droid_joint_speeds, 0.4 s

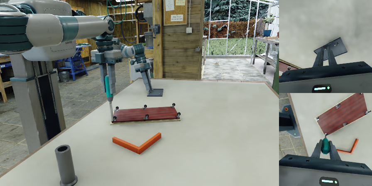R joints 79 44 -85 125 -98 92 6, 486 -186 922, 0 0 -100, 96 -28 0, 28. L joints 28 54 -44 124 49 -81 39, 518 281 795, 30 -15 -94, 26 96 -8, 16. Torso joints 716. Base. Camera 882 -897 1156, -33 89 -30, 94 33 -5

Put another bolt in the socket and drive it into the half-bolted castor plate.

[0.00, 0.00, 0.00, 0.00, 0.00, 0.00, 0.00, 1.00, 0.23, -0.22, -0.10, -0.22, 0.09, -0.39, 0.05, 0.87, 0.000, 0.000, 0.000, 0.000]
